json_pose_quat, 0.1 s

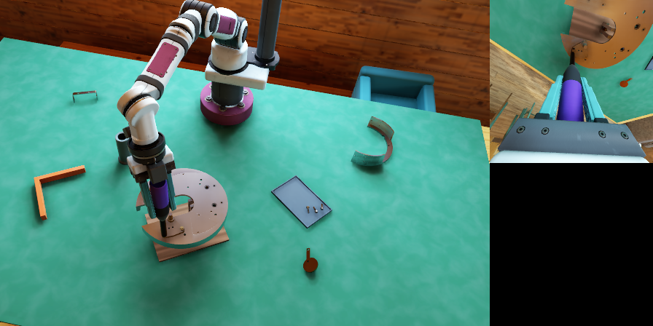R 567 -31 231, 21 17 -96, -64 77 0, 34. Camera 1067 175 1042, -63 -6 -77, -18 98 7
{"arm": {"position": [0.567, -0.031, 0.231], "rotation": [0.130, -0.337, 0.931, 0.046], "gripper": 0.034}}

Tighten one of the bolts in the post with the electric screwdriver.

{"arm": {"position": [0.567, -0.030, 0.227], "rotation": [0.133, -0.338, 0.931, 0.046], "gripper": 0.000}}
